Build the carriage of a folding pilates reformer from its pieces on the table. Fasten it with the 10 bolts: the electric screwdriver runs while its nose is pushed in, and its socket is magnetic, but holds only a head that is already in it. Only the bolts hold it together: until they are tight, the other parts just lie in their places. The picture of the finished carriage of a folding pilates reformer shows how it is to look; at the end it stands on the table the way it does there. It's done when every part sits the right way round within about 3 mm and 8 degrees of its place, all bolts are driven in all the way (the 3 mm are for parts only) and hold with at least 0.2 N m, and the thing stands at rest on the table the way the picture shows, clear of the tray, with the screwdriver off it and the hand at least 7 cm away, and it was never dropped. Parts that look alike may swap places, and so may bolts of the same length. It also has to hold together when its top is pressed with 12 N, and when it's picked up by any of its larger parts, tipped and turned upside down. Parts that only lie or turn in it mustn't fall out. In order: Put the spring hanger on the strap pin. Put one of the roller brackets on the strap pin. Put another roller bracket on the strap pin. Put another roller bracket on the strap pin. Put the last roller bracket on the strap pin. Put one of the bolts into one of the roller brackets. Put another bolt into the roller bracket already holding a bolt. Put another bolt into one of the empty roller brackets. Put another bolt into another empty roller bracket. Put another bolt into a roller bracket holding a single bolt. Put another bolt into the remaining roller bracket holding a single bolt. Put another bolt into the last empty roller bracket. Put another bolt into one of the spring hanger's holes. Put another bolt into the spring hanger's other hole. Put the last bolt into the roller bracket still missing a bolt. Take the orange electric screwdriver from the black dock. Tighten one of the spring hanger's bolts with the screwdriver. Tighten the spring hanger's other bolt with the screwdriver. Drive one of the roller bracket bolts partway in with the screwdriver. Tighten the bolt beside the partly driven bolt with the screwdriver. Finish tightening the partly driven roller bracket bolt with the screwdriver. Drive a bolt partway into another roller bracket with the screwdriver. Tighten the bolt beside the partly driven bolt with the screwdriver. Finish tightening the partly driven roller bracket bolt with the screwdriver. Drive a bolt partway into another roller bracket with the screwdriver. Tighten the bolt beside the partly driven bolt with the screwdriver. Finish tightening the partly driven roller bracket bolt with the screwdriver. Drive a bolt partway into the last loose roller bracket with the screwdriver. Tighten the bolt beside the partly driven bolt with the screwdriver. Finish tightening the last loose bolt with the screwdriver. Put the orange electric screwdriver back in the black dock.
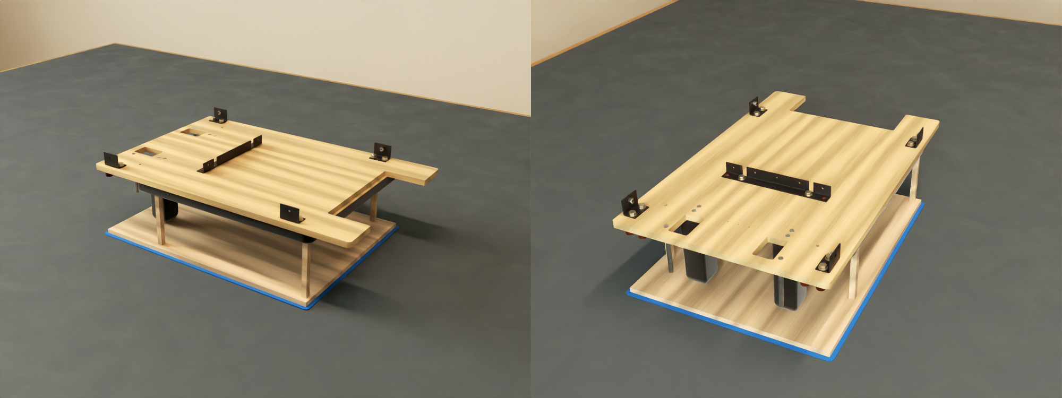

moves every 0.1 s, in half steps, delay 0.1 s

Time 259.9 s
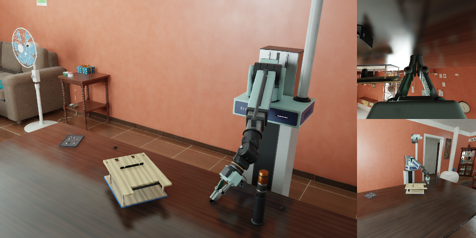C520 R540693549439570464551500414000e582642591

R500486500509494506500
R500478498515488509500
R498474498528476513500
R498472498539468518500
R499476496551458522500
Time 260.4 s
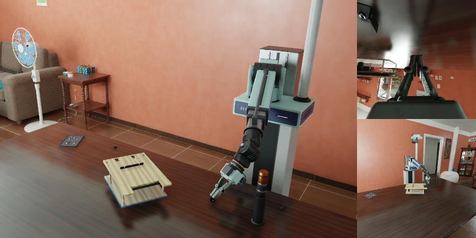C520 R539690548438571467559515421000e582638589

R501482496558454525500
R503484496562450526500
R503486496564448526500
R503488496565446524500
R501492494563448522500
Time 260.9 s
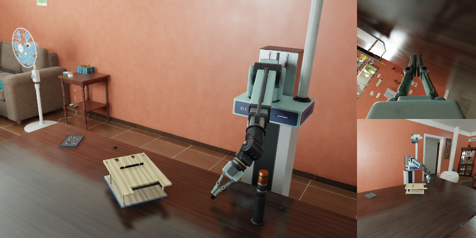C520 R540686548435571474574553459000e584635584

R501494494565448521500
R501494494568446519500
R501494494572444518500
R503496494572442516500
R503498494570444515500
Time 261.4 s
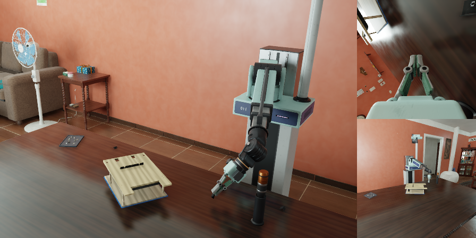C520 R540685547433572483570569517000e585634578

R503498496569446513500
R501500496569446511500
R501500496570446509500
R501504496570446507500
R501506496570446505500
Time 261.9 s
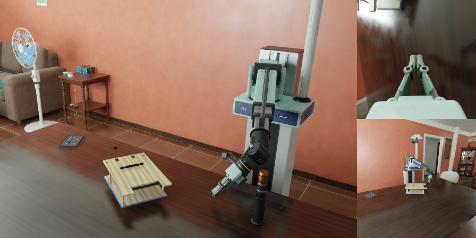C520 R540685546431572492547553571000e586635572

R501508496570446505500
R501510494569448503500
R501514496563454502500
R501516496553460500500
R500514498541470500500
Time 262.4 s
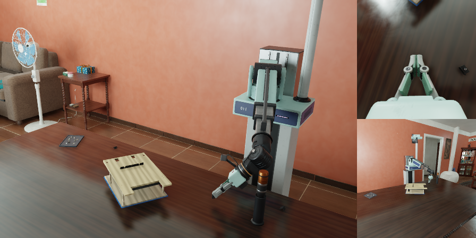C520 R540687546430572501517514598000e586638567

R500512498531478500500
R500508500518486499500
R500506500
hold
hold
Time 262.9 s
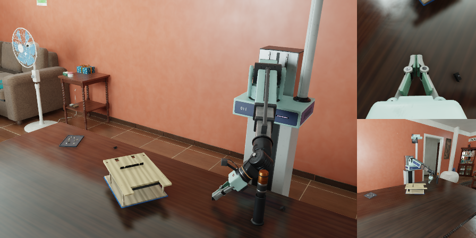C520 R540689545430571504506501600000e586639565

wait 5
R500502500
R500504500
R500508500
R500512498
R500512498
R500510498502500500500
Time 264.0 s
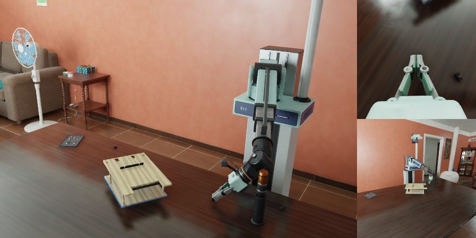C520 R540690545430571504506501600000e586641565

R500508500
R500506500
R500506500
R500506500
R500506500
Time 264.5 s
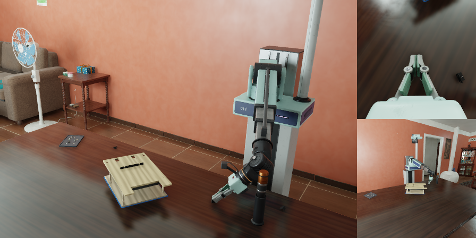C520 R540692545430571504506500600000e586642564

R500506500
R500500500
hold
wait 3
R500500500500500500514
R500500500500500500504
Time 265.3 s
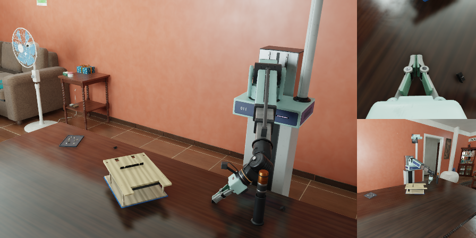C520 R540692545430571504506500600000e586642564

hold
hold
hold
R502498500
R504496499
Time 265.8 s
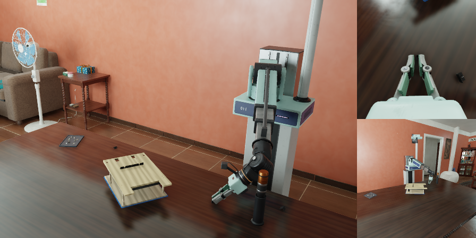C520 R540692545430571504506500600010e586642564

R511490498
R517484497
R521480498
R523478498
R521480498
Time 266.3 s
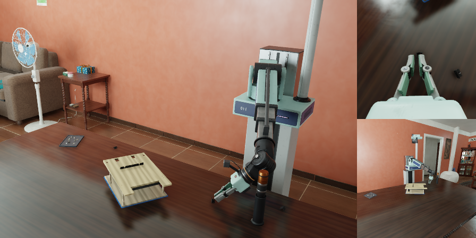C520 R543689545430571504506500600010e588640564

R516484499
R510490500
hold
hold
hold
hold
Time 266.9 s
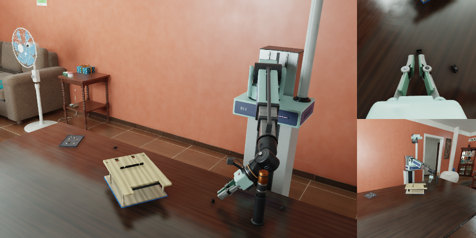C520 R545687545430571504506500600010e591638564

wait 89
R500498502498500500500
R500496502494502499500
R497490504485506495500
R495486505471512492500
R492482509458518488500
R491484513445526481500
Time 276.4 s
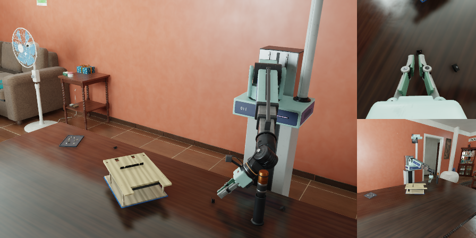C520 R545685545433574499512513598010e589634568

R491486515435530476500
R489490516432534471500
R489492516431534469500
R489494516431536465500
R489498516432538461500
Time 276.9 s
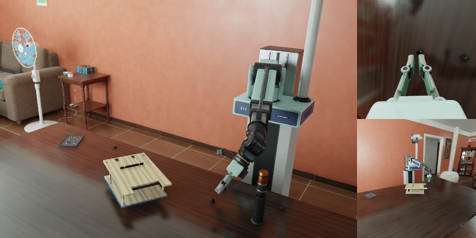C520 R543683548446581477539549578010e582629583

R486500518433540455500
R484502517434542449500
R484502517437542445500
R484502517441540444500
R487504516448538441500
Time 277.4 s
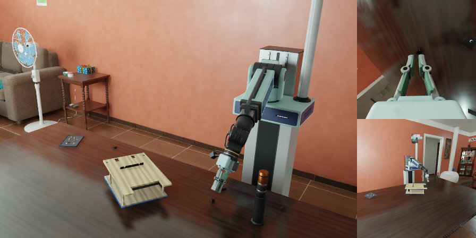C520 R540684552465581453575554538010e571628598

R487506516452538440500
R487508516455536436500
R487510516459534437500
R486508512463530440500
R488508508470526445500
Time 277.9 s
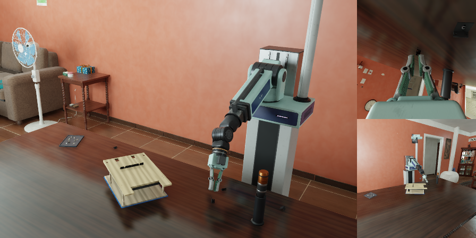C520 R538686555485575436597522504010e560632609

R491506504478520457500
R495504503486514469500
R498500502491508482500
hold
hold
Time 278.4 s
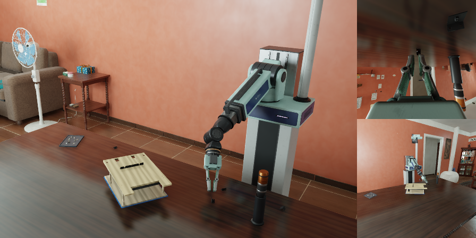C520 R537686555494570429600501493010e554635612

hold
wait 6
R498504498
R499508494
R498514487
R499520482500498500500
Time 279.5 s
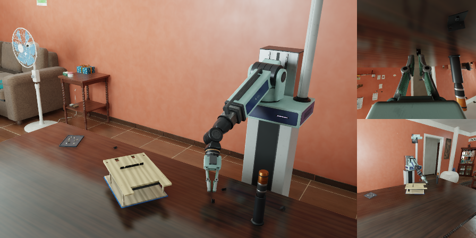C520 R537687555495570429600501493010e554636612

R498524479
R498526479
R497520481
R498514487
R500508492
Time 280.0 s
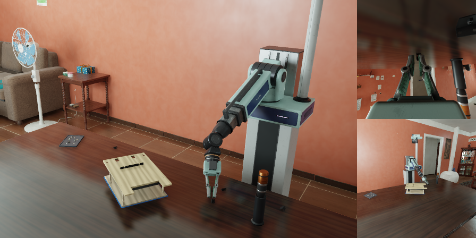C520 R536692551495570429600501494010e553640608

hold
R500502498500500500490
hold
hold
hold
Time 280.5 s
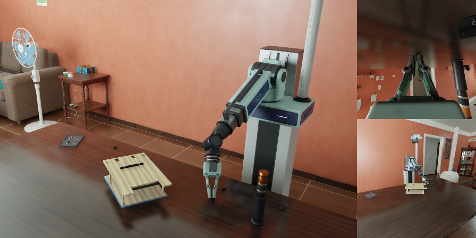C520 R536692550495570429600501494000e553640608

hold
hold
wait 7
R500496500
R500488500500502498500
R496478501500508492500
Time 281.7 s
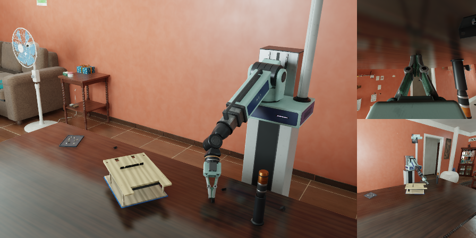C520 R536692550495570429600500494000e553640608

R491468504499514482500
R478460506498524469500
R470454509498534455500
R459454511500542445500
R453456513502548437500
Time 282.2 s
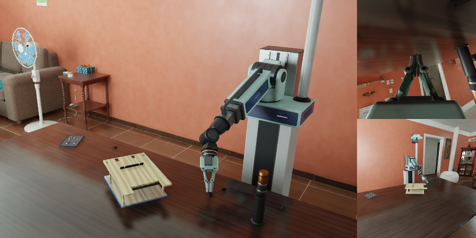C520 R533685551498571429596482479000e550635608

R446460516502552433500
R444464518503556429500
R444466518503556429500
R444470518505554432500
R442472517507554432500
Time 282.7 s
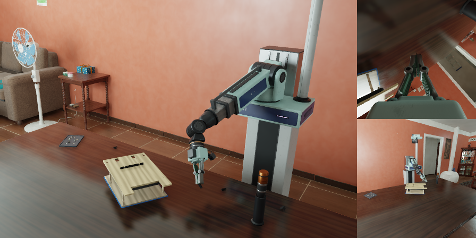C520 R523677554506572431565444448000e537629610

R437476519509556430500
R435478518512558427500
R433480518514560425500
R435482518516558428500
R438482517515556432500
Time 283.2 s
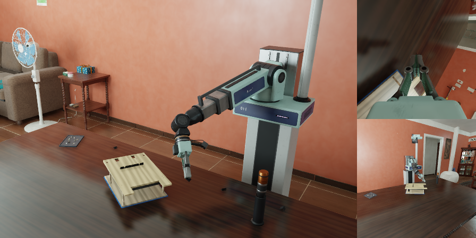C520 R509672558515572433501432427000e519624611

R438482517517556434500
R436482514519556432500
R436486514521556431500
R438488515521556431500
R442494517523556433500
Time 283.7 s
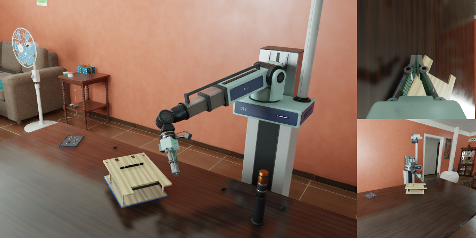C520 R496668561524572435445455430000e503622611

R448496517523554435500
R454500516521550443500
R461504511520542451500
R472504507515532462500
R481504505511524472500
